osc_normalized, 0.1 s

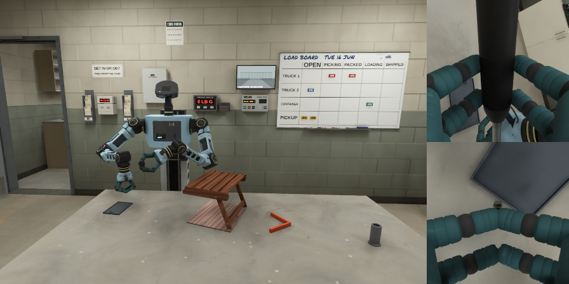R 450 -174 61, 0 1 -100, 49 -87 -1, 0, tips 19 -4 108, 19 4 108, -19 6 110, -19 -5 109. L 574 -21 263, 49 -78 -39, -26 -56 79, 21, tips 19 19 130, 19 -19 130, -19 -19 130, -19 19 130. Base. Camera 1825 425 625, -98 -6 -18, -6 100 0

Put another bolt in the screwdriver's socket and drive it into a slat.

[0.000, 0.000, 0.000, 0.000, 0.000, 0.000, 1.00, 0.000, 0.000, 0.000, 0.000, 0.000, 0.000, 0.000, 0.000, 0.000, 0.000, 0.000, 0.000, 0.026, -0.042, -0.123, -0.023, 0.092, 0.028, 0.89, 0.000, 0.000, 0.000, 0.000, 0.000, 0.000, 0.000, 0.000, 0.000, 0.000, 0.000, 0.000, 0.000, 0.000, 0.000]
